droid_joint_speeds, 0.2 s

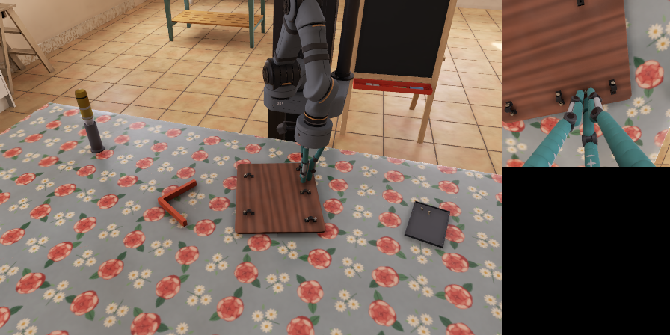R joints 4 -37 22 125 -16 41 -110, 466 135 27, 1 -7 -100, -67 -74 4, 10. Torso joints 627. Base. Camera 1396 269 766, -76 -25 -60, -31 95 -1

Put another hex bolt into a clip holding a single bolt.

[0.00, 0.00, 0.00, 0.00, 0.00, 0.00, 0.00, 0.94, 0.000, 0.000, 0.000, 0.00]
